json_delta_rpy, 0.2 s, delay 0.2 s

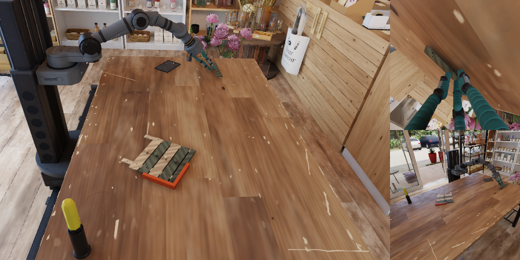R 884 166 30, 68 7 -73, -73 -7 -68, 22. Base. Camera 627 -1512 802, 9 80 -60, 100 -6 6

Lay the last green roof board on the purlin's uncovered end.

{"arm": {"position": {"x": 1.1, "y": 0.5, "z": -1.1}}}
